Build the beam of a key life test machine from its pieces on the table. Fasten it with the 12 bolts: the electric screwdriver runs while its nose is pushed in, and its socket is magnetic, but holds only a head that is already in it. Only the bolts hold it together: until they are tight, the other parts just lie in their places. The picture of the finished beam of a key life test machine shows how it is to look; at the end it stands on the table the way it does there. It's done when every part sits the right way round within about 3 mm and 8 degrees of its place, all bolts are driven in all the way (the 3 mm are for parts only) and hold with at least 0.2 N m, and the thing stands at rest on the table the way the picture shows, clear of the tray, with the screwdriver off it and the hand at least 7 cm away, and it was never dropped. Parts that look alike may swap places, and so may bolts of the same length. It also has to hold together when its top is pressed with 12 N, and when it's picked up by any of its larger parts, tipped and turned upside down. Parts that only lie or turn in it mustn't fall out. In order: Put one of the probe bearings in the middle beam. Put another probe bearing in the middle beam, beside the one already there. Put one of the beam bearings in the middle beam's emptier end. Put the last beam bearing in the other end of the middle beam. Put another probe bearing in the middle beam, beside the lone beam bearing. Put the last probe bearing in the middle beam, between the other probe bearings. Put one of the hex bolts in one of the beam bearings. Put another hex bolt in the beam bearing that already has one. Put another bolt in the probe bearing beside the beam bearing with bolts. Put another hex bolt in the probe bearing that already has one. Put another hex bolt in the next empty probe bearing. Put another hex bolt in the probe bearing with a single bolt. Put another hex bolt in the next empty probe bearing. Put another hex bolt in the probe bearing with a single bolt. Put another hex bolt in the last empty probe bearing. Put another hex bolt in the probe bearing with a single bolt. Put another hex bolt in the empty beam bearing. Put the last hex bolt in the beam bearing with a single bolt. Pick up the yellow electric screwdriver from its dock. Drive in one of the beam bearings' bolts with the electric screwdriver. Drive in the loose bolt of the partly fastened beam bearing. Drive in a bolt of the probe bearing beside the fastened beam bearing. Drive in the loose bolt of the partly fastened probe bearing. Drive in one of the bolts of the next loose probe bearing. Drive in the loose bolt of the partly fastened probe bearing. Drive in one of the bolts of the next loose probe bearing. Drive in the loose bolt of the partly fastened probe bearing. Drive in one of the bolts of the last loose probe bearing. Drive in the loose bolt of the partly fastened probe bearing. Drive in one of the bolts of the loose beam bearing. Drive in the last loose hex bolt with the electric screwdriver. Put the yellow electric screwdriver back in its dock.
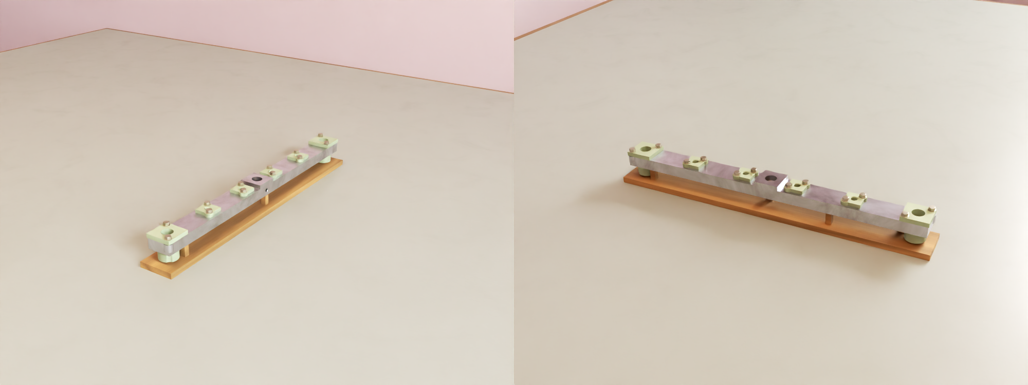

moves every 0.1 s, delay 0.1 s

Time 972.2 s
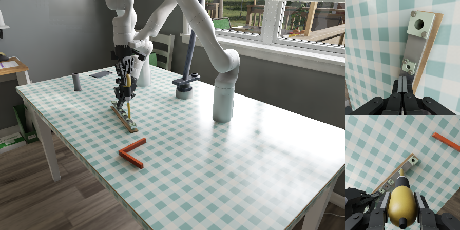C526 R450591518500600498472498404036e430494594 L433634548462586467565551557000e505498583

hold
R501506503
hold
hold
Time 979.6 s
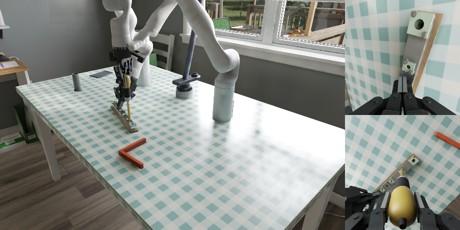C526 R450592514500600506472506404036e431501585 L433634548462586467565551557000e505498583

R500506498
R499506499
hold
R499507500
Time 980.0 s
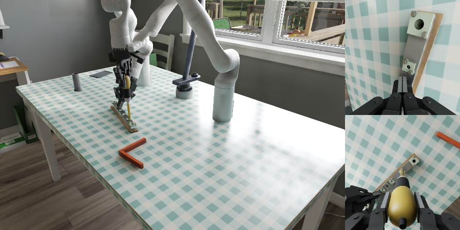C526 R450592514501600508472508404036e431503583 L433634548462586467565551557000e505498583

hold
R500508500
R500507499
hold
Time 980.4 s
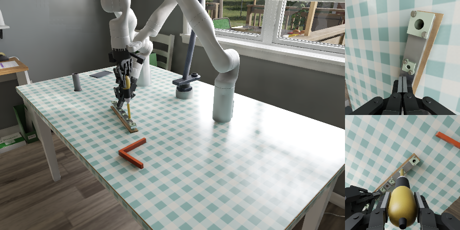C526 R450592514501600508472508404036e431503583 L433634548462586467565551557000e505498583

R499507500
hold
hold
hold
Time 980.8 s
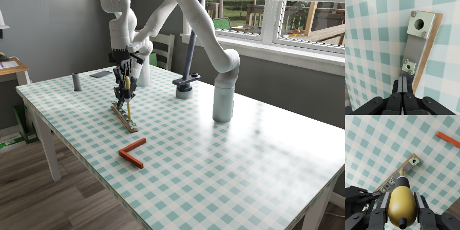C526 R450592514501600508472508404036e431503583 L433634548462586467565551557000e505498583

hold
hold
hold
hold
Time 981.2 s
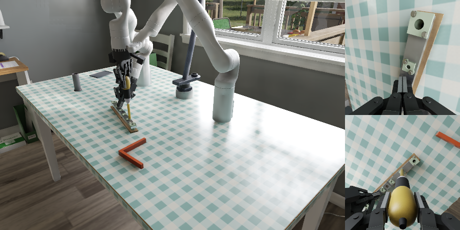C526 R450593514501600508472508404036e431503583 L433634548462586467565551557000e505498583

hold
hold
hold
hold
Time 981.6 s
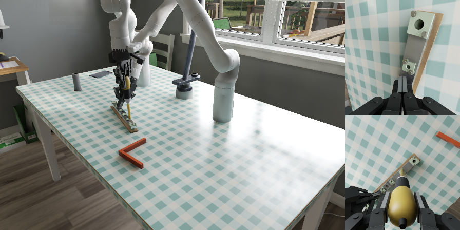C526 R450593514501600508472508404036e431503583 L433634548462586467565551557000e505498583

hold
hold
hold
hold
